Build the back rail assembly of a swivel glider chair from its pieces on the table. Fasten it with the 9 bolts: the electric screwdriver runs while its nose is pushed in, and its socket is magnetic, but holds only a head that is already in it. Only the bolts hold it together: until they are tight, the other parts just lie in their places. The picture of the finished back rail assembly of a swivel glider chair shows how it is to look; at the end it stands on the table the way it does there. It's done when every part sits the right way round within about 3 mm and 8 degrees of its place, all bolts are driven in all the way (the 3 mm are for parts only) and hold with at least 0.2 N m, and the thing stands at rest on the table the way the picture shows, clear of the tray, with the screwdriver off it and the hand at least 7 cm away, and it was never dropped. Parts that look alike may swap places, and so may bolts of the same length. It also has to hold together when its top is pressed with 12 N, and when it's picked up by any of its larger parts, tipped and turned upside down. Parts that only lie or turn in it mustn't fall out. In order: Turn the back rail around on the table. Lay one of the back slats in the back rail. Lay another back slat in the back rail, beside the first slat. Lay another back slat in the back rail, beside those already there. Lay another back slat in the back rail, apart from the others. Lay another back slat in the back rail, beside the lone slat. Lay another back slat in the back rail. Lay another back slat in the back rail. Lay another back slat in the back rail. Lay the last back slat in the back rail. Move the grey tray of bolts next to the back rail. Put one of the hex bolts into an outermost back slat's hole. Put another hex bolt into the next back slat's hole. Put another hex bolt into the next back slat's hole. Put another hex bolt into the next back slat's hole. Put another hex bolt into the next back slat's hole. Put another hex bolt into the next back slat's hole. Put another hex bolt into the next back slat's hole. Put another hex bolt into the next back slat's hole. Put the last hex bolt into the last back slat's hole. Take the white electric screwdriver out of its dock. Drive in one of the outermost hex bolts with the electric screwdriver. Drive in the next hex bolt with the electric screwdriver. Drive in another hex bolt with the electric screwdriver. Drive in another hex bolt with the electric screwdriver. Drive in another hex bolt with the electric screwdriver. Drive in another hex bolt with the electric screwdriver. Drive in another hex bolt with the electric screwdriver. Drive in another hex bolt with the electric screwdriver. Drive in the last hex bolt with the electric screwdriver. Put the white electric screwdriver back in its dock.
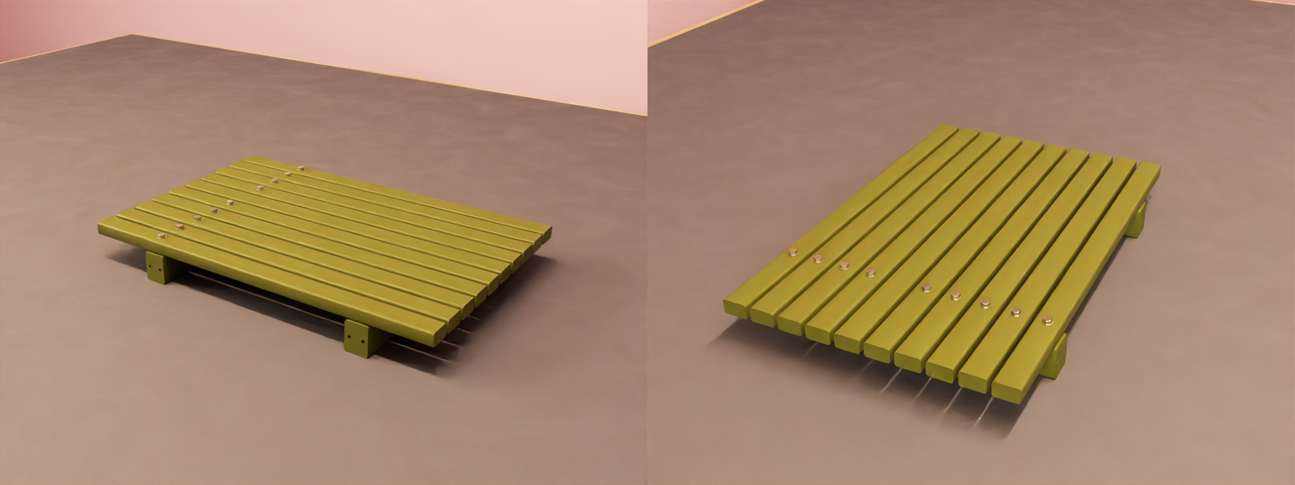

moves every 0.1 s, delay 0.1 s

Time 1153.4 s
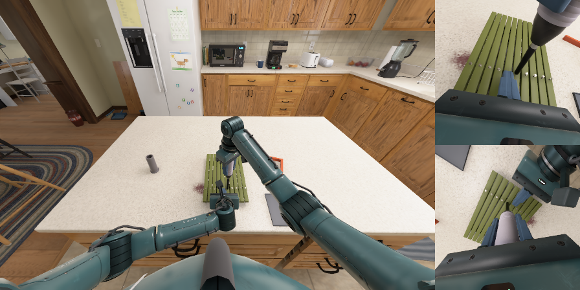C539 R510617349496600499428497431034e552587292 L507646346495557582600504503000e437603275 E500539

hold
hold
hold
hold
hold
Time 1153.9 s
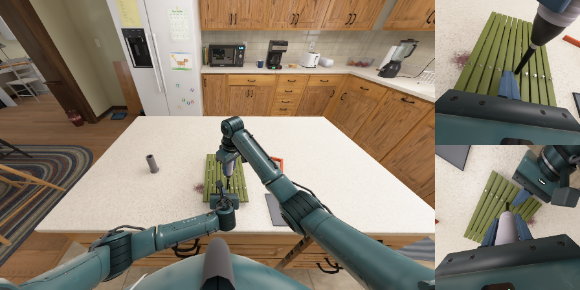C539 R510617349496600499428497431034e552587292 L507646346495557582600504503000e437603275 E500539

hold
hold
hold
hold
hold
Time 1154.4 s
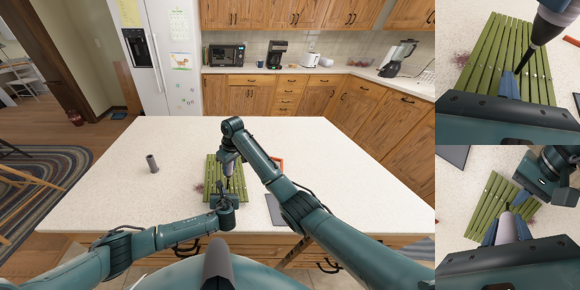C539 R510617349496600499428497431034e552587292 L507646345495557582600504503000e437603275 E500539

hold
hold
hold
hold
hold
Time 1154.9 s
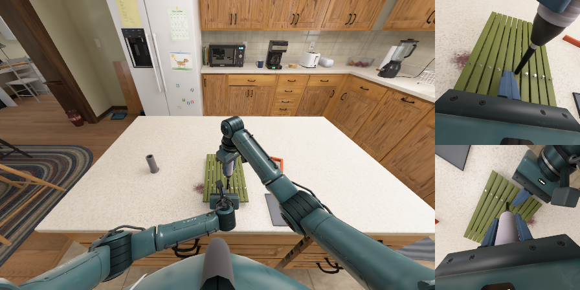C539 R510617349496600499428497431034e552587292 L507646345495557582600504503000e437603275 E500539

hold
hold
hold
hold
hold
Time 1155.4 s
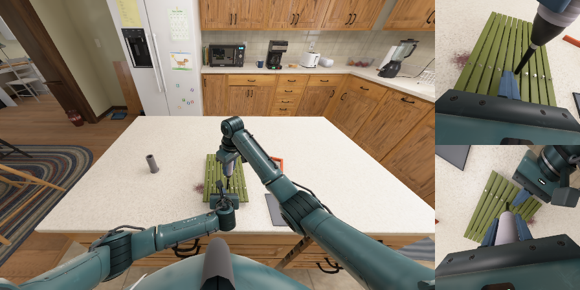C539 R510617349496600499428497431034e552587292 L507646345495557582600504503000e437603275 E500539

hold
hold
hold
hold
hold
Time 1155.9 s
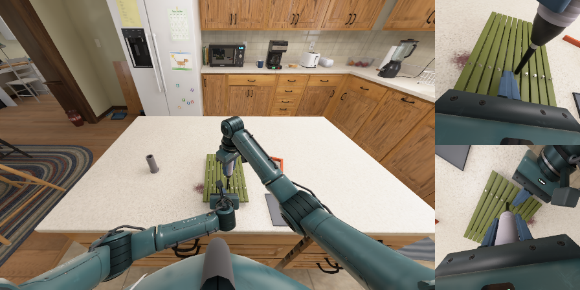C539 R510617349496600499428497431034e552587292 L507646345495557582600504503000e437603275 E500539

hold
hold
hold
hold
hold
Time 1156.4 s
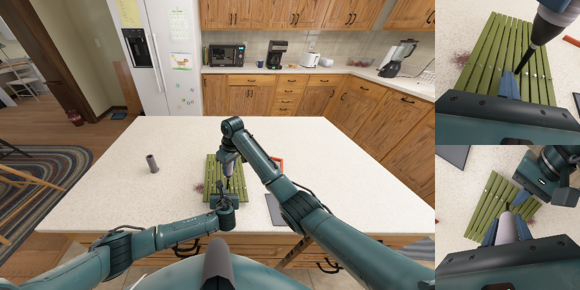C539 R510617349496600499428497431034e552587292 L507646345495557582600504503000e437603275 E500539

hold
hold
hold
hold
hold
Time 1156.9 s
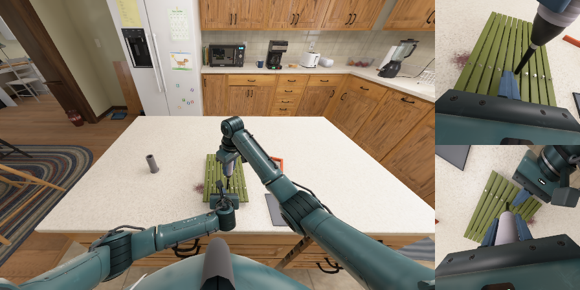C539 R510617349496600499428497431034e552587292 L507646345495557582600504503000e437603275 E500539

hold
hold
hold
hold
hold
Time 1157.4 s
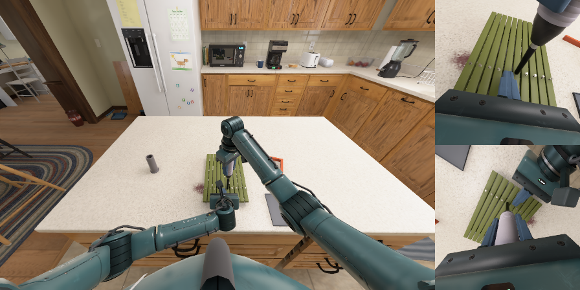C539 R510617349496600499428497431034e552587292 L507646345495557582600504503000e437603275 E500539

hold
hold
hold
hold
hold
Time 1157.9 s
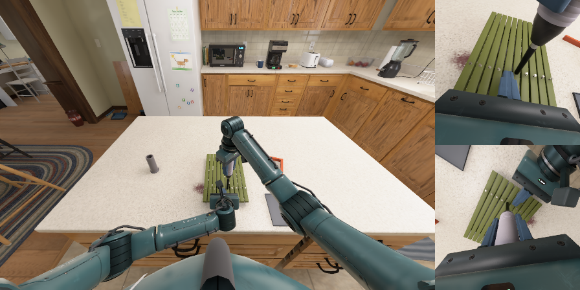C539 R510617349496600499428497431034e552587292 L507646345496557582600504503000e437603275 E500539

hold
hold
hold
hold
hold
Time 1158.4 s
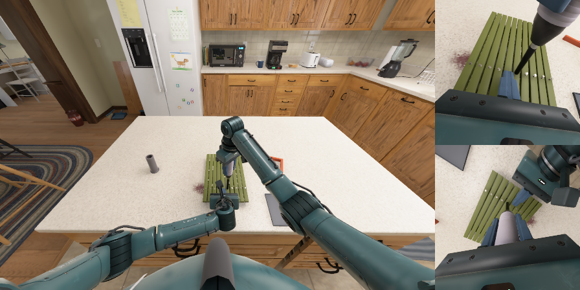C539 R510617349496600499428497431034e552587292 L507646345495557582600504503000e437603275 E500539

hold
hold
hold
hold
hold
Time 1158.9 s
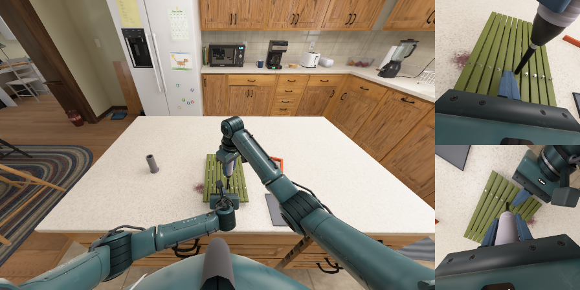C539 R510617349496600499428497431034e552587292 L507646345496557582600504503000e437603275 E500539

hold
hold
hold
hold
hold
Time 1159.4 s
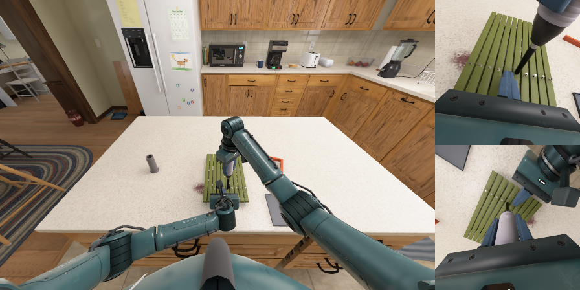C539 R510617349496600499428497431034e552587292 L507646345496557582600504503000e437603275 E500539

hold
hold
hold
hold
hold
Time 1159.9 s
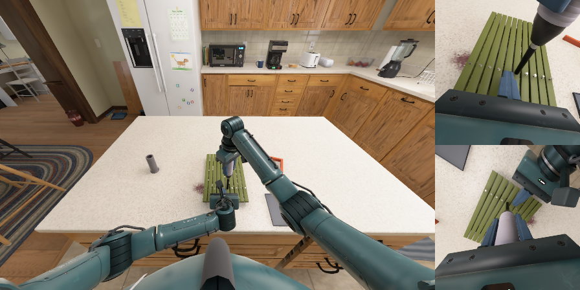C539 R510617349496600499428497431034e552587292 L507646345496557582600504503000e437603275 E500539

hold
hold
hold
hold
hold
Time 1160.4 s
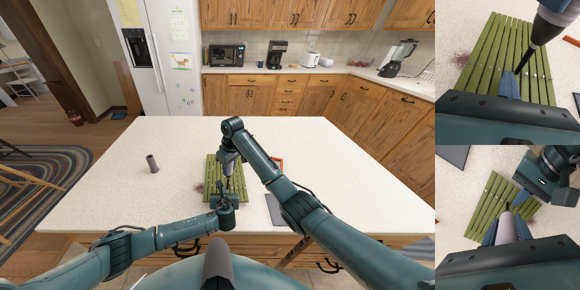C539 R510617349496600499428497431034e552587292 L507646345496557582600504503000e437603275 E500539

hold
hold
hold
hold
R500504500
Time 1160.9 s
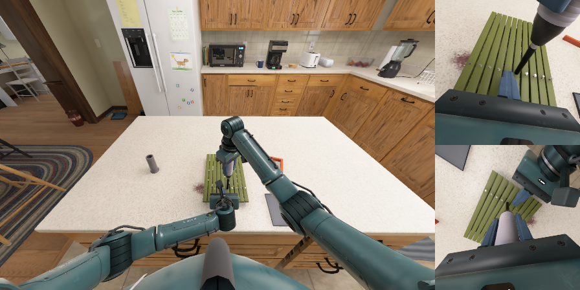C539 R510617349496600499428497431034e552587292 L507646345496557582600504503000e437603275 E500539

R500501500
R500497500
R500493500
R500489500e504493505 L498506499
R501486500e509489508
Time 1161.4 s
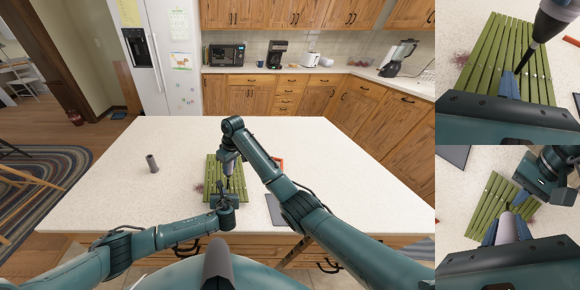C539 R510615348496600499428496431034e552586292 L507646345496557582600504503000e437603275 E500539

R506492500
R511497501499500500500e513497503
R512501501
R510501501e512498501
R506500501
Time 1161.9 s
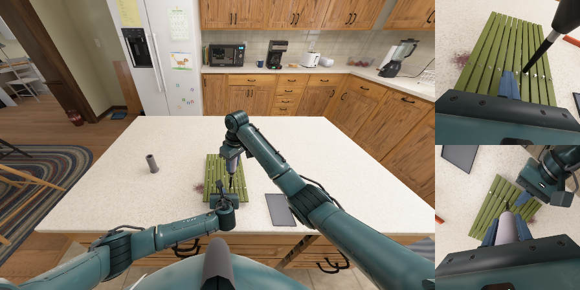C539 R514612349496600498428496431034e558583295 L507646345496557582600504503000e436603275 E500539

hold
hold
R500500500
hold
hold
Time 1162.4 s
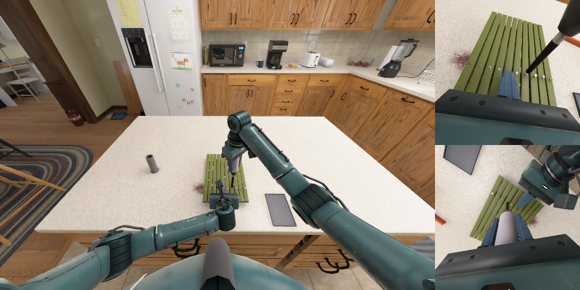C539 R515612349496600498428496431034e560583295 L507646345496557582600504503000e436603275 E500539

hold
hold
hold
hold
hold
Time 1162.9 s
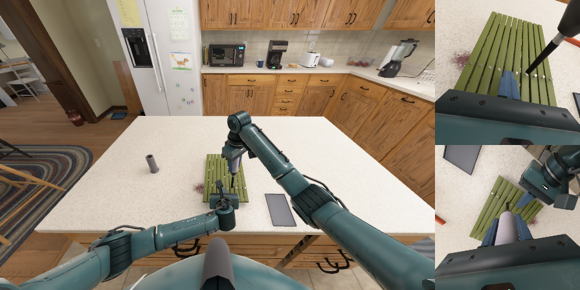C539 R515612349496600498428496431034e560583295 L507646345495557582600504503000e436603275 E500539

hold
hold
hold
hold
hold
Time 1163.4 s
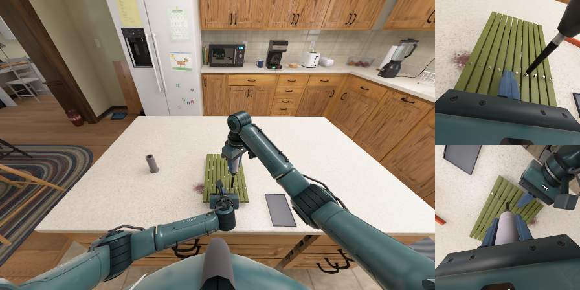C539 R515612349496600498428496431034e560583295 L507646345495557582600504503000e436603275 E500539

hold
hold
hold
hold
hold
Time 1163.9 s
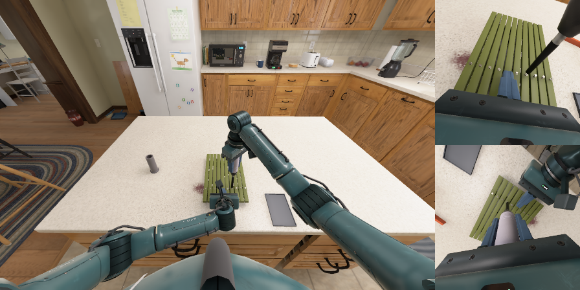C539 R515612349496600498428496431034e560583295 L507646345495557582600504503000e436603275 E500539

hold
hold
hold
hold
R500501500
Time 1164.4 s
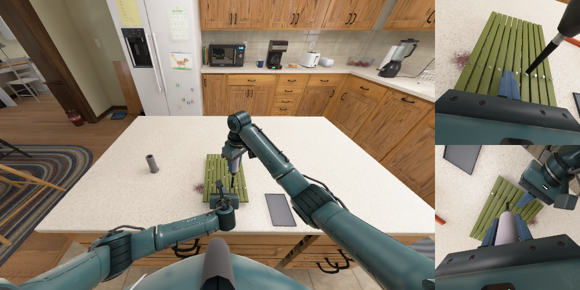C539 R515612349496600498428496431034e560583295 L507646345495557582600504503000e436603275 E500539

R500503500501500499500
R500504500
R500503500
R500502501
R500502501500503500500
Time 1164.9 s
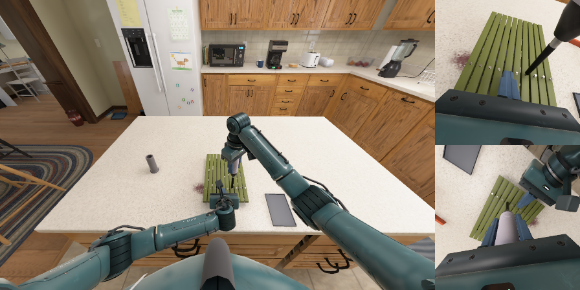C539 R515613348497600499428497431034e560584294 L507646345495557582600504503000e436603275 E500539

R500502501500511500500
R500502500500517501500
R500502500500519501500
R500501500500520500500
R499501500500520500500
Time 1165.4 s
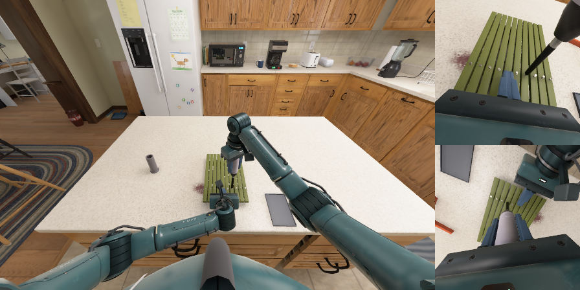C539 R515613349496600500415497447034e558585294 L507646345495557582600504503000e436603275 E500539

R499501501500519500500
R499500501500519500500
R500500500500520500500
R500501500500519500500
R500501501499516500500
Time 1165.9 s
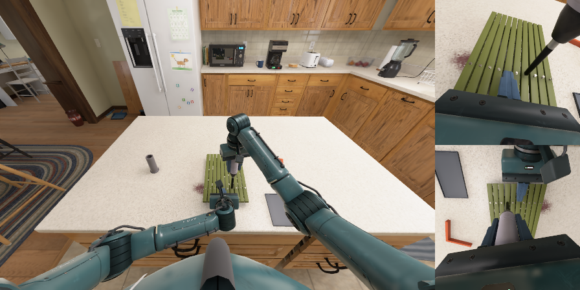C539 R515614350497600501402497481034e555587292 L507646345496557582600504503000e436603275 E500539

R499501501499509500500
hold
R500501500500500500500
hold
hold
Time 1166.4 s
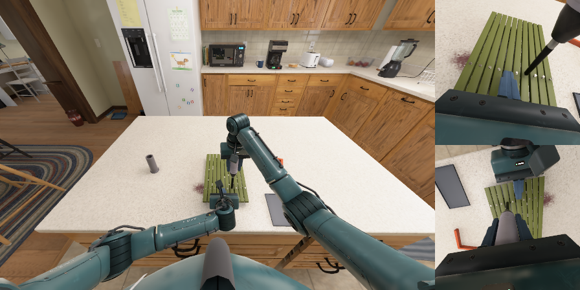C539 R514614350497600501400497496034e554587292 L507646345496557582600504503000e436603275 E500539

R500502500500494500500
R500504500500486500500
R500504501500481500500
R500504501499480500500
R500504501499480500500
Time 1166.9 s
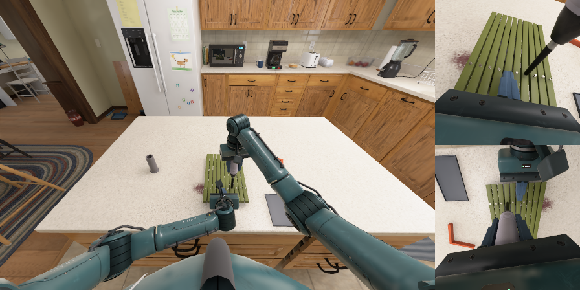C539 R514614350497600501402497480034e556587293 L507646345496557582600504503000e436603275 E500539

R500504500500481500500
R501504500500481500500
R501505500500480500500
R501505501499480500500
R500504501499480500500
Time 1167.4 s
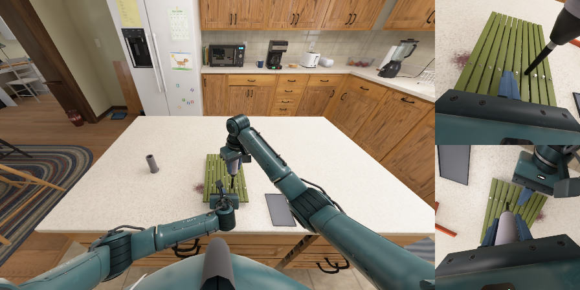C539 R515615349497600500415497447034e559585294 L507646345496557582600504503000e437603275 E500539

R500504501500486500500
R500505500500493500500
hold
hold
hold
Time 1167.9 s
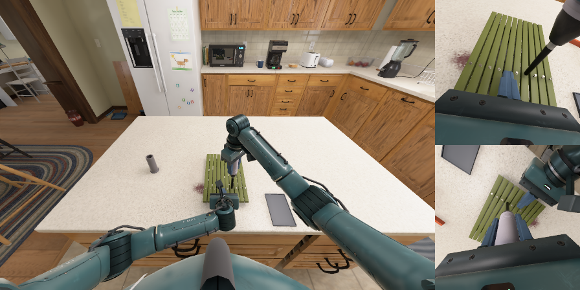C539 R515615349497600499428497431034e560584295 L507646345496557582600504503000e436603275 E500539

R501505500
hold
hold
R500505501
hold
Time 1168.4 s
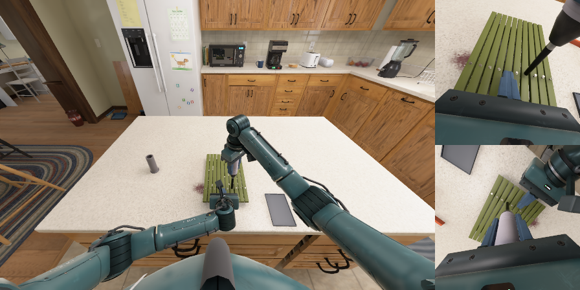C539 R515615349497600499428497431034e560584294 L507646345496557582600504503000e437603275 E500539

hold
R501505500
hold
hold
R500505501
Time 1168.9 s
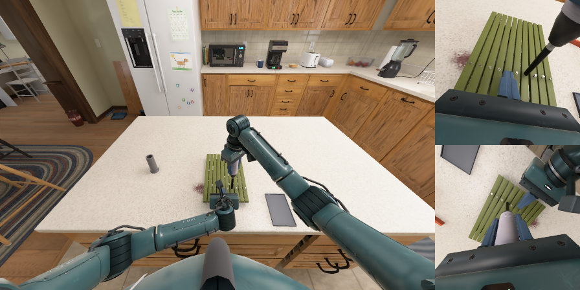C539 R515615349497600499428497431034e560584294 L507646345496557582600504503000e437603275 E500539

hold
R500505500
hold
hold
hold
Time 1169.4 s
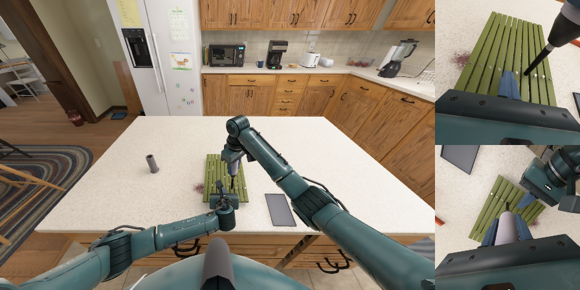C539 R515616349497600499428497431034e560584294 L507646345495557582600504503000e436603275 E500539

R501506501
hold
hold
hold
hold
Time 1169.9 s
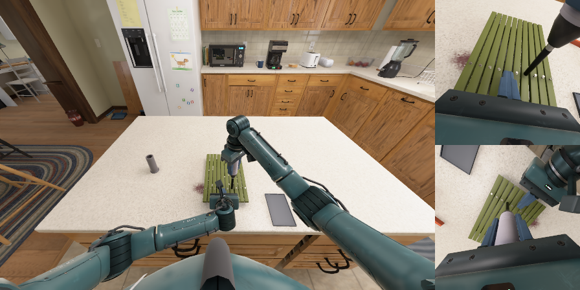C539 R515616349497600499428497431034e560584294 L507646345496557582600504503000e437603275 E500539

hold
hold
R500505500
hold
R500506500
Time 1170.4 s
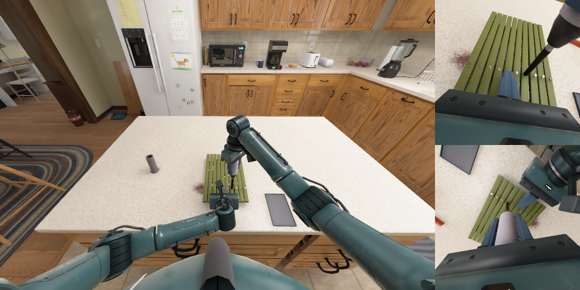C539 R515616349497600499428497431034e560584294 L507646345496557582600504503000e437603275 E500539

hold
hold
hold
hold
hold
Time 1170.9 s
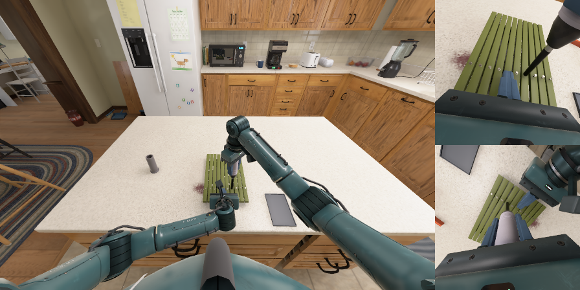C539 R515616349497600499428497431034e560584294 L507646345495557582600504503000e436603275 E500539

hold
hold
hold
R501506501
hold
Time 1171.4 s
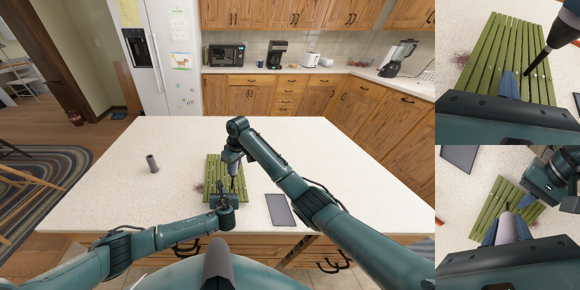C539 R515616349497600499428497431034e560585294 L507646345495557582600504503000e436603275 E500539

hold
hold
hold
hold
Re497505497
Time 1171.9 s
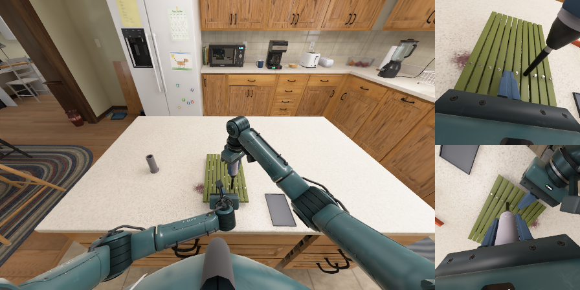C539 R515617349497600499429497430034e560585294 L507646345496557582600504503000e437603275 E500539

hold
R500505500 L499507500
hold
L499506499
R500506501
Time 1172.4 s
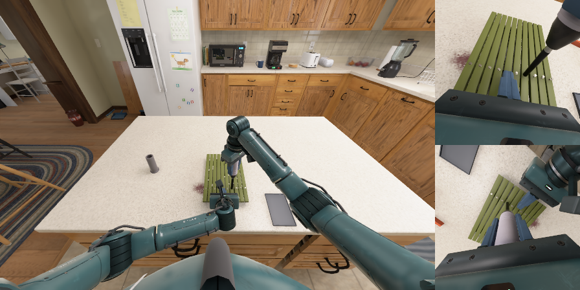C539 R515616349497600499428497431034e559585294 L507646346496557582600504503000e437603275 E500539

hold
hold
hold
hold
hold
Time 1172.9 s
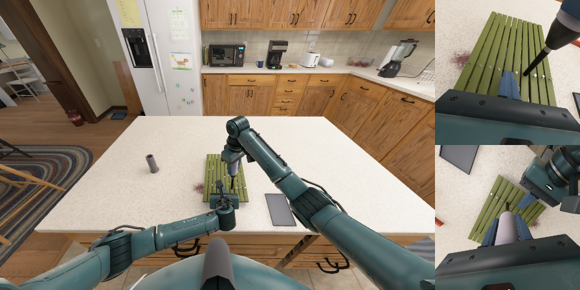C539 R515616349497600499428497431034e559585294 L507646345495557582600504503000e437603275 E500539

hold
hold
R500504500
R501501500
R501497500
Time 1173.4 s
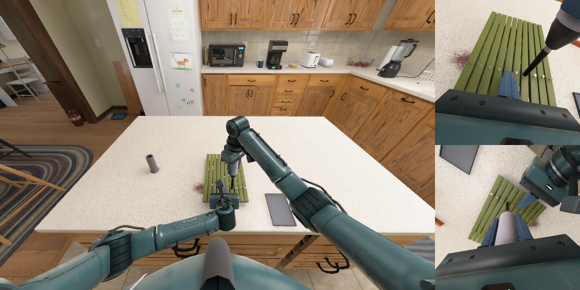C539 R515616349497600499428497431034e559585294 L507646345495557582600504503000e437603275 E500539

R501492500e506494504
R501490500e508490506
R501486500 L498507499
R504491500e508493504
R510497501
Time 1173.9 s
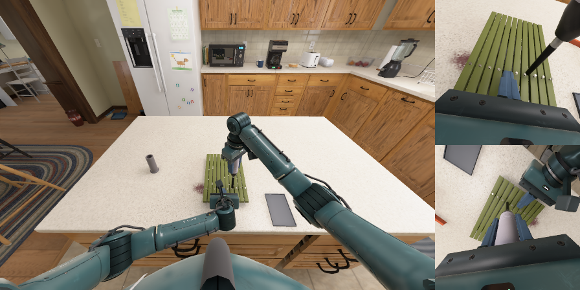C539 R515612348497600499428497431034e562583295 L507646345496557582600504503000e437603275 E500539

R514500502e516497501 L499506499
R511500501500500501500
R507500500e510497500
hold
hold
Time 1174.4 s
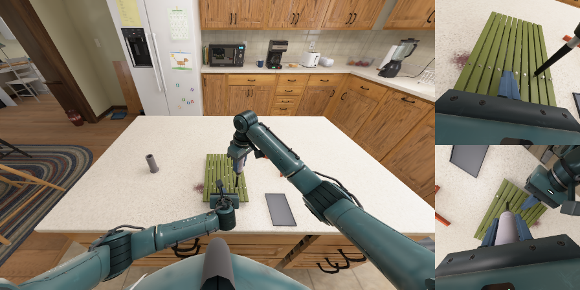C539 R520612348496600499428497431034e568581296 L507646345495557582600504503000e437603275 E500539

hold
hold
hold
hold
hold
